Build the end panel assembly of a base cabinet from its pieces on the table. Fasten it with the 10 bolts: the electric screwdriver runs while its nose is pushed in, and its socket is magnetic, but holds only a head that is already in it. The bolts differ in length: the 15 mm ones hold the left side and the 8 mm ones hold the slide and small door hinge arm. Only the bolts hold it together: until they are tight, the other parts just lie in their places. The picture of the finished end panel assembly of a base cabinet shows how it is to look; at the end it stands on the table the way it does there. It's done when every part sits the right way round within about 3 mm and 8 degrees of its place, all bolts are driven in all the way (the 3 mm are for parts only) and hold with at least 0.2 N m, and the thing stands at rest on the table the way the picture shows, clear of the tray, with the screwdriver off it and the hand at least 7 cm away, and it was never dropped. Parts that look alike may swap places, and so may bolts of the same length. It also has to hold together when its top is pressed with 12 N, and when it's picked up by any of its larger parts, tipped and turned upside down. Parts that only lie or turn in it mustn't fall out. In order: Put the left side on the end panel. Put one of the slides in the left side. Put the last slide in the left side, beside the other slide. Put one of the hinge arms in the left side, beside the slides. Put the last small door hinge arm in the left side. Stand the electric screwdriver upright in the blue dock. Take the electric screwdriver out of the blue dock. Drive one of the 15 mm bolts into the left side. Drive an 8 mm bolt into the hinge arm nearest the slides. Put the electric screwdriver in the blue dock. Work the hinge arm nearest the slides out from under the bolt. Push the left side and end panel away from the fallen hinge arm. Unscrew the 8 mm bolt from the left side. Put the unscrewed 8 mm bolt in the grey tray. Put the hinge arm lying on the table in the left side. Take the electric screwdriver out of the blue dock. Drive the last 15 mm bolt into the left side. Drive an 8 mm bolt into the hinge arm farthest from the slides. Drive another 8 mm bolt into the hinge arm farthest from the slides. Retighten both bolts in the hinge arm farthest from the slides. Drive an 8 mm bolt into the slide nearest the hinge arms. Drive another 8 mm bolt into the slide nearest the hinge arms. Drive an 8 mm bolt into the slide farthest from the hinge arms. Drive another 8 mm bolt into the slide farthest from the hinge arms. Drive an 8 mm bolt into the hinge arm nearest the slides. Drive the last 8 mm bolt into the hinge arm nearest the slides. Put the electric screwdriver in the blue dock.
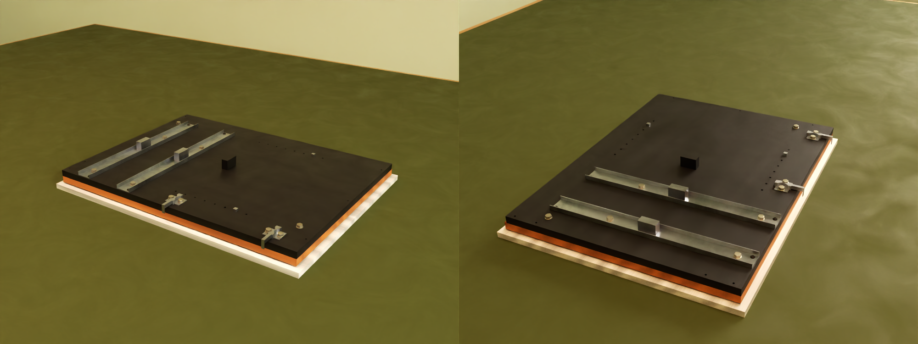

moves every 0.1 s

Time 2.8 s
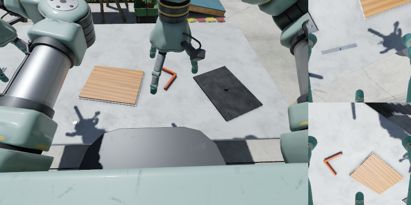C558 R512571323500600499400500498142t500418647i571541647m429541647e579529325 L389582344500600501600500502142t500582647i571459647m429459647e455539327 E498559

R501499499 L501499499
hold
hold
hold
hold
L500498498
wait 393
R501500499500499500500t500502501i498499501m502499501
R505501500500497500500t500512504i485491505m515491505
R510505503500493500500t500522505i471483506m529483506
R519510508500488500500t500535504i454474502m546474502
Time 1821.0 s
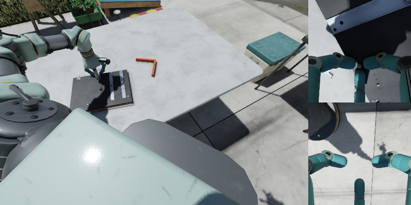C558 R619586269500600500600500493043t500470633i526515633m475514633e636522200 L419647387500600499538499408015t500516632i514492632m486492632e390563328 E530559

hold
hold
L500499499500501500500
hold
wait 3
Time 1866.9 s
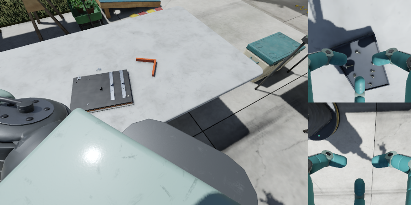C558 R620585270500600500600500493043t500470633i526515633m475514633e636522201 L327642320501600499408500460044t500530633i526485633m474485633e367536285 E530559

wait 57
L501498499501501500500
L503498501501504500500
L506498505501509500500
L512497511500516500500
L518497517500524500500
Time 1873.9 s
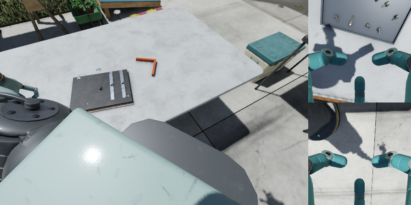C558 R620585270500600500600500493043t500470633i526515633m475514633e636522201 L345640338500600499413500550044t500530633i526485633m474485633e369534292 E530559

L537496535501551500500
L538496535500551500500
L538496535500551500500
L539496535500552500500
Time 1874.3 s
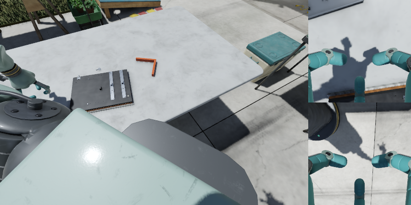C558 R619585270500600500600500493043t500470633i526515633m475514633e636522201 L358639350500600500457500591044t500530633i526485633m474485633e371536297 E530559

L538494535500552500500
L537494535500552500500
L536494535500552500500
L535494535500552500500
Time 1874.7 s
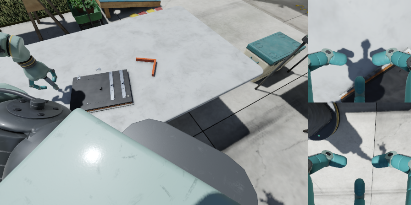C558 R619585270500600500600500493043t500470633i526515633m475514633e636522201 L369637361500600499511501599044t500530633i526485633m474485633e373539303 E530559

L536495536500552500500
L536495537500551500500
L537495536500551499500
L537494536500551499500
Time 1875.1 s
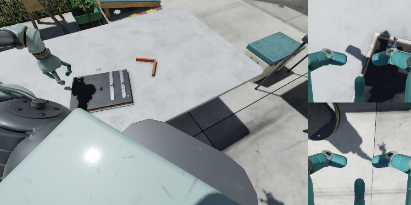C558 R619585270500600500600500493043t500470633i526515633m475514633e636522201 L380636373500600499560501580044t500530633i526485633m474485633e376546310 E530559

L536493535501552500500
L536493534501552500500
L536494534501552500500e521522528
L537494534500552500500
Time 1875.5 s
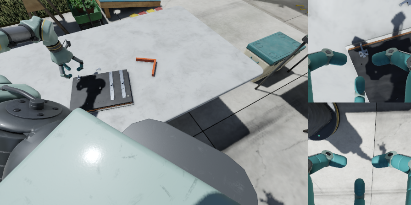C558 R619585269500600500600500493043t500470633i526515633m475514633e636522201 L390635384500600500593500537044t500530633i526485633m474485633e381553318 E530559

L537494535500552500500
L537496534500552500500
L536498532500550500500
L533502529501546500500
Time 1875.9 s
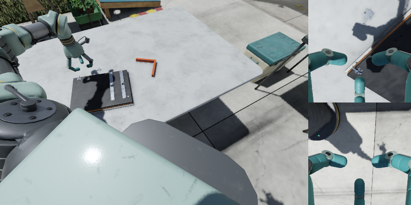C558 R619586269500600500600500493043t500470633i526515633m475514633e636522201 L401635394500600499599499484044t500530633i526485633m474485633e389560327 E530559

L528509524501539500500
L522516519501530500500
L515521513500521500500
L509522508500513500500
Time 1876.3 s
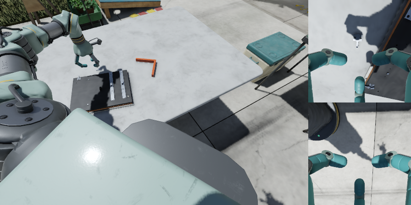C558 R619586269500600500600500493043t500470633i526515633m475514633e636522200 L409639401501600499587499450044t500530633i526485633m474485633e397564334 E530559

L504519504
L502514501
L501508499
hold
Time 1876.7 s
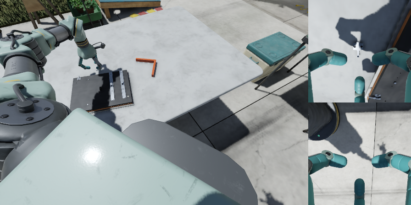C558 R619586269500600500600500493043t500470633i526515633m475514633e636522200 L410645402501600499584499445044t500530633i526485633m474485633e400567335 E530559

hold
L500499499
hold
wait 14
Lt500496500i497502500m503502500
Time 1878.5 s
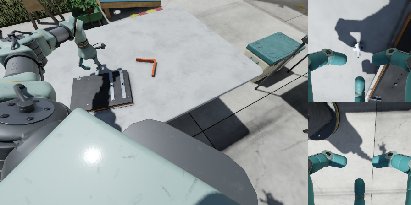C558 R619586269500600500600500493043t500470633i526515633m475514633e636522200 L410645403501600499584499445044t500530633i526485633m474485633e400568335 E530559

Lt500495498i494503497m506503497
L500500498t500489495i487508493m514508492
L499501499t500484491i480511486m520512486
L499503499500501500500t500482491i479512485m521512485
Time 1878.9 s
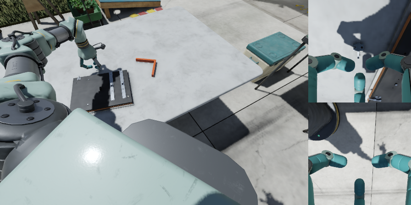C558 R619586269500600500600500493043t500470633i526515633m475514633e636522200 L410646402501600499584499445019t500519628i515492626m486492626e400568335 E530559

L499504499t500486494i484509490m515509490
L499504499t500490498i490506497m510505497
L499504499501501501500t500492498i489505496m511504497
L499505500t500488495i485508491m515507492
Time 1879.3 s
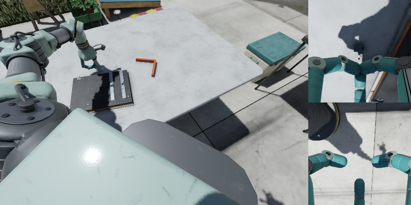C558 R619586269500600500600500493043t500470633i526515633m475514633e636522200 L409648403500600499583499444000t500508626i507497626m493497625e401569335 E530559

L499505500501501500500t500487493i484509487m517508488
L499506499500501500500t500488494i485508488m516508489
L499506499t500506505i505497505m495496506
L500506498
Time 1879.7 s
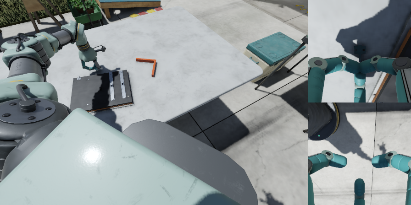C558 R619586269500600500600500493043t500470633i526515633m475514633e636522200 L409650403500600500583500444000t500509630i507496629m493497629e402570336 E530559

L500505498t500506504i505497504
L500504498
hold
hold
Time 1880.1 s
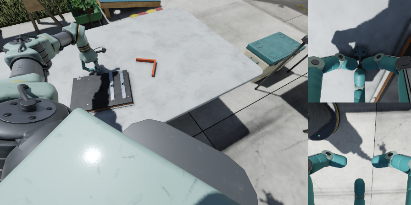C558 R619586269500600500600500493043t500470633i526515633m475514633e636522200 L409651403500600500582500443009t500513633i511494632m489494633e402571336 E530559

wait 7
L501499499
L501500500
L501501500
L500501500
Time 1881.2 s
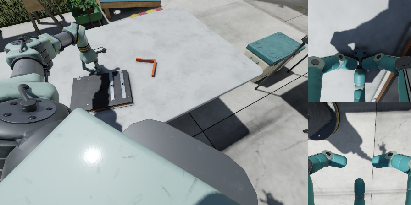C558 R619586269500600500600500493043t500470633i526515633m475514633e636522200 L409652403500600500583500444010t500513633i511494632m489493633e403571336 E530559

L500502499
L500502499
L500503499
L500502499
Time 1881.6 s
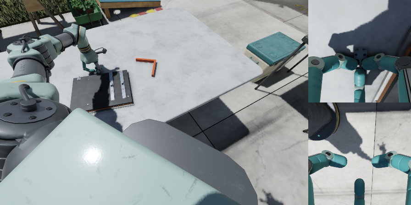C558 R619586269500600500600500493043t500470633i526515633m475514633e636522200 L409653403500600499583500444010t500513633i511494632m489493633e403572336 E530559

hold
L500498499
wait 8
Lt500495500i496502500m504502500
hold
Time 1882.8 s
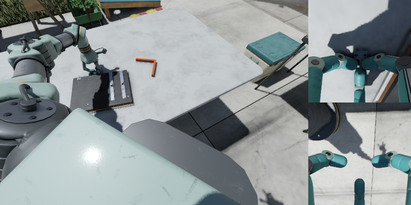C558 R619586269500600500600500493043t500470633i526515633m475514633e636522200 L409653403500600500583500443009t500512633i511494632m489494633e403572336 E530559

Lt500495500m504503500
L500499498t500495500i496503500m504503500
Lt500500499i500501500m504503500
Lt500498498i498502498m502501498
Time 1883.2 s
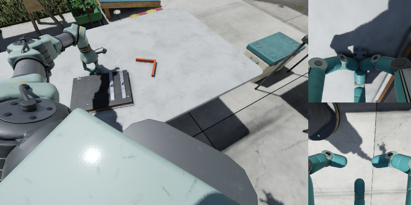C558 R619586269500600500600500493043t500470633i526515633m475514633e636522200 L409653403500600500583500444001t500508634i508494634m493496633e403572336 E530559

Lt500497496i495504495m503501496
Lt500496497i495503496m502501497
hold
Lm501500499
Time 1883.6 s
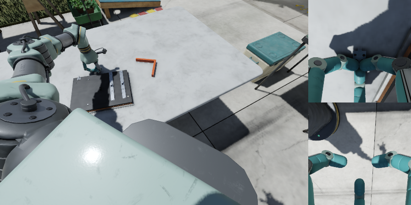C558 R619586269500600500600500493043t500470633i526515633m475514633e636522200 L409653403500600500582500443001t500509633i508494633m494497631e403572336 E530559

hold
hold
Li496504496
hold
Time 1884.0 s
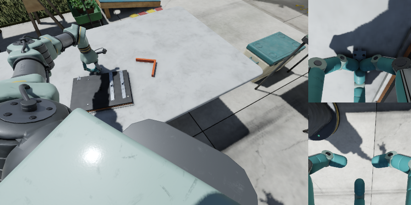C558 R619586269500600500600500493043t500470633i526515633m475514633e636522200 L409653403500600500582500443001t500509632i508494633m494497631e403572336 E530559

Lm501501500
hold
hold
hold
Li495505496m501500499
hold
hold
hold
Lm501500500
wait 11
Lm500500501
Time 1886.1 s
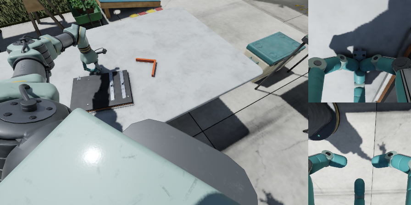C558 R619586269500600500600500493043t500470633i526515633m475514633e636522200 L409653403500600500583500443001t500509632i508494633m494496632e403572336 E530559

hold
hold
Lm500500499
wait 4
Lt500497498m503502497
hold
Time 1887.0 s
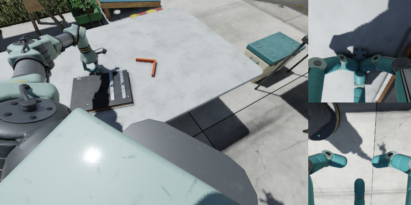C558 R619586269500600500600500493043t500470633i526515633m475514633e636522200 L409653403500600500582500443001t500509632i508494633m494497631e403572336 E530559

Lm502501499
Lm501500500
hold
hold
Lm501501499
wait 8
R498499501500502501500 L500498499
R495500504500505503500t500501500 L500496499m501500499
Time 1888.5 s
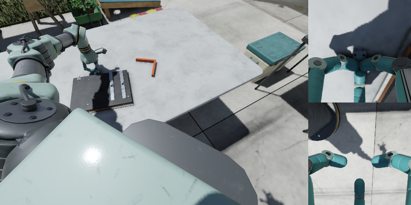C558 R619586269499600500600501492043t500470633i526515633m475514633e636522200 L409653403500600500582500443001t500509632i508494633m494497631e403572336 E530559

R490502511500511507500t500500499i497498499m503499499 L500492499
R484504517500516510500t500503499i493496497m507496497 L500487499
R477506524500523514500t500500499i500501500m499500500 L500479499
R471509530499528518500t500500501i502501501m498501501 L501472499
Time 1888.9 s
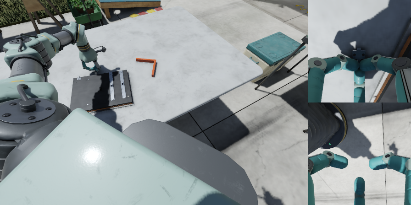C558 R614587275489599501596511475038t500471632i522513632m478513631e637523205 L409650403500600500582500443001t500509632i508494633m494496631e402570336 E530559

R465511536498534522500t500499500i504502501 L505465498
R461513540496538525500 L509461495500501499500m501500500
R459514542493540527500 L518460489500503499500
R458515543491540528500e502521537 L525461483500505498500
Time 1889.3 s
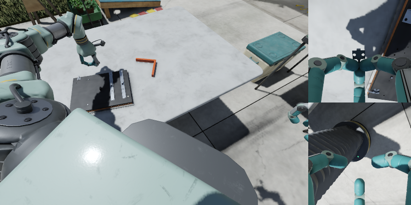C558 R602591287466594504575530440042t500471632i525514632m475514633e638528214 L412639402501600500582499442001t500509632i508494633m494496631e398565334 E530559

R458515544488539529500 L537466478500507498500
R458515544486538529500t500501500i499500500 L545471474500508498500
R458515545483537530500 L553477470500509497500
R458515546481536530500 L558482467499510497500
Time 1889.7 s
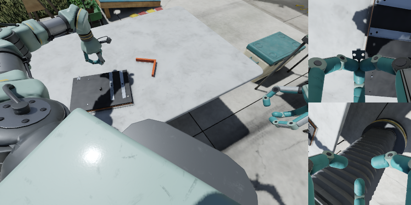C558 R588595301442581509535535413041t500471632i525514632m475514633e638534226 L425630395503600500576498436001t500509632i508494633m495496631e394560332 E530559

R459515546478534531500 L561485465499511496500
R460515546476532531500m501500500 L564486465499511496500
R460515546474529532500 L565486465499511496500
R460516545473527532500e485541544 L566486464499511496500
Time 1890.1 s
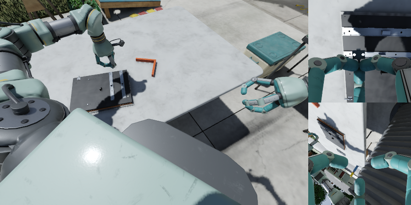C558 R576600316423562513496515401041t500471632i525514632m476514633e636545239 L445627384506600499568495427001t500509632i508494633m495496631e394560332 E530559

R459516545471525532500 L566487464500511496500
R458516545470522532500 L566488464500511496500
R457516543470519530500 L565488465500512496500
R456516540472516528500 L564487467500512496500
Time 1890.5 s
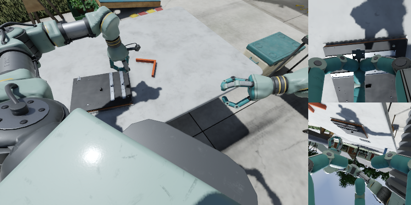C559 R565602325409539516475479406041t500471632i525514632m476514633e633555248 L467621369510600498560493420001t500509632i508494633m495496631e402559330 E530559

R455514535476513524500 L564487467500512496500
R454513530481510520500 L565487466500511496500i496506496
R454511524486507515500 L564488465501511496500
R454510518491504510500 L564488464501511496500
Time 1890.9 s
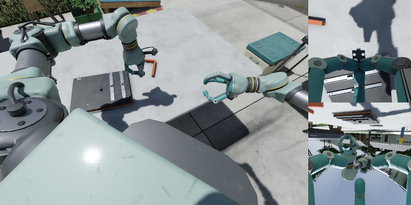C559 R551606335404523518473454415041t500471632i525514632m476514633e624567258 L486617359513599497549491413001t500509632i508494633m495496631e411561336 E530559

R457508513 L563489463501511496500
R460507510 L563489464500511496500
R466506507 L560489465500511496500
R472504504500501500500 L557489468500510496500e551510517
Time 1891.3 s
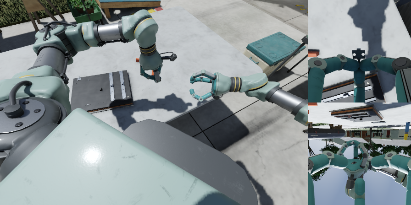C559 R539608338404521519473451417041t500471632i525514632m476514633e618571263 L505614349517599496539490408001t500509632i508494633m495496631e424564342 E530559

R479502503e490503511 L550491473501509497500
R485501501 L541492478501507497500
L531493483501505498500
L521495488
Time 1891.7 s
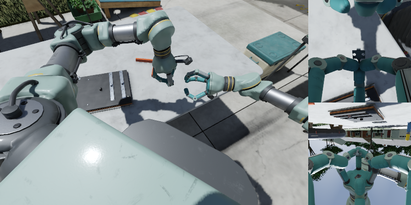C559 R531611342404521521472451418041t500471632i525514632m476514633e612574267 L514615346519598495531490405001t500509632i508494633m495496631e433568350 E530559

R498500499 L513497492500502499500
R499499499
hold
hold
hold
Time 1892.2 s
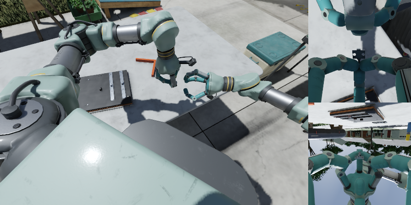C559 R531611342404521521471451418041t500471632i525514632m476514633e612574267 L517614345519598495529489405001t500509632i508494633m495496631e437568350 E530559

hold
hold
Lm500501500
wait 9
Lm501500499
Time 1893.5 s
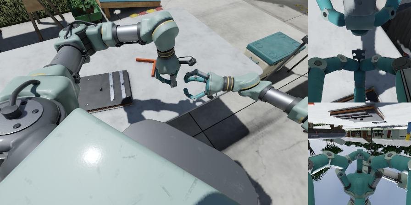C559 R531611342404521521471451418041t500471632i525514632m476514633e612574267 L517614345519598495529489405001t500509632i508494633m494497632e436568350 E530559

hold
hold
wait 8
Lm500499500
hold
